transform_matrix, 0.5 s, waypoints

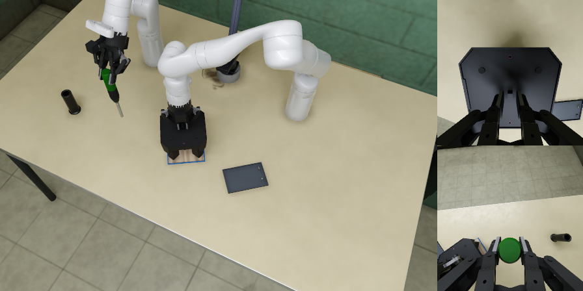R 449 -211 1107, 53 -5 -85, -12 -99 -1, 31. L 397 3 911, 0 0 -100, -52 86 0, 22. Camera 1017 433 1987, -47 -22 -85, -43 90 1
right matrix: 0.840 -0.116 0.530 0.449 -0.104 -0.993 -0.052 -0.211 0.532 -0.011 -0.847 1.107; gripper: 0.031
left matrix: -0.855 -0.519 0.000 0.397 -0.519 0.855 0.001 0.003 0.000 0.001 -1.000 0.911; gripper: 0.022

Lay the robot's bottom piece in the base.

right matrix: 0.839 -0.117 0.532 0.449 -0.101 -0.993 -0.059 -0.212 0.535 -0.004 -0.845 1.108; gripper: 0.000
left matrix: -0.855 -0.519 0.004 0.397 -0.519 0.855 0.002 0.006 -0.004 -0.001 -1.000 0.925; gripper: 0.020
